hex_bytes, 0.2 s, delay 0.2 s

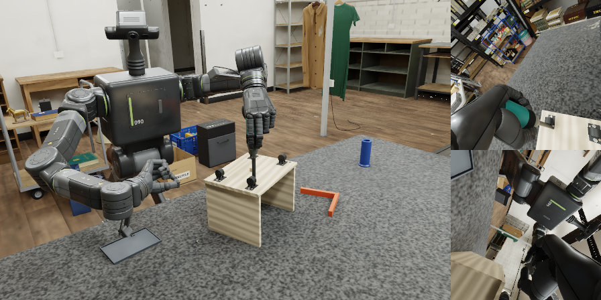R -151 417 893, 86 15 49, -48 -8 87, 2, tips 18 35 107, 18 59 108, 6 43 74, -10 40 66, -21 39 60. L 60 304 853, 2 100 1, -10 -1 100, 27, tips 15 -20 124, 23 -63 125, 6 -63 125, -11 -43 56, -22 -42 51. Base. Camera 600, -2 35 94, 100 4 0

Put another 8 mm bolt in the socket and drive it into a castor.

8037FA800800800800FBA8008008008008008008008008008008008008008008007E97F17B7800800800DE6800800800800800800800800800800800800800800800800800800
